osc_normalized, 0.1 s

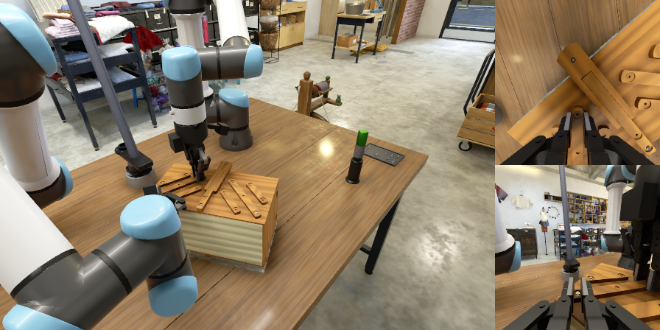R 333 -103 189, -91 40 -3, 40 92 0, 9. L 343 21 196, 0 0 -100, 98 -22 0, 15. Camera 854 -306 619, -58 58 -57, 72 70 -3

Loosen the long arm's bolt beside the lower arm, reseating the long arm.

[0.000, 0.000, 0.000, 0.000, 0.000, 0.000, 0.67, 0.000, 0.000, 0.000, 0.000, 0.000, 0.000, 0.99]
